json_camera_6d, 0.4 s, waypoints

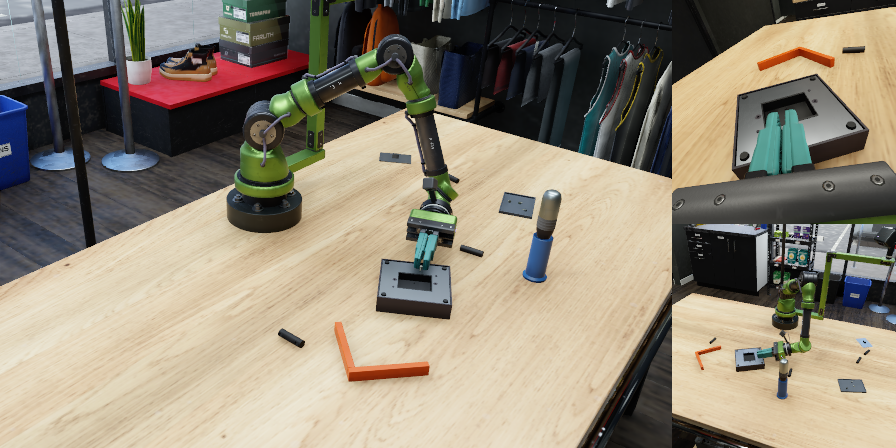R 167 70 1324, -28 64 -71, -96 -18 22, 6. Camera 732, 5 -88 -48
{"arm": {"position": [0.167, 0.070, 1.324], "rotation": [-0.016, -0.748, -0.664, -0.958, -0.177, 0.223], "gripper": 0.006}}

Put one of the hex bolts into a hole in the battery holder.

{"arm": {"position": [0.166, -0.004, 1.269], "rotation": [-0.097, -0.434, -0.896, -0.970, -0.161, 0.184], "gripper": 0.000}}
